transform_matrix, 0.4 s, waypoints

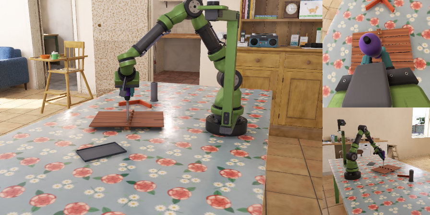R 406 100 146, 33 -63 -70, -89 -46 -1, 30. Camera -163 1224 426, 33 -90 -27, -94 -35 0
matrix: 0.316 -0.890 0.328 0.406 -0.630 -0.455 -0.629 0.100 0.710 -0.008 -0.704 0.146; gripper: 0.030

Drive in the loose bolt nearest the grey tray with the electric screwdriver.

matrix: 0.313 -0.890 0.331 0.405 -0.633 -0.455 -0.626 0.100 0.708 -0.014 -0.706 0.138; gripper: 0.000
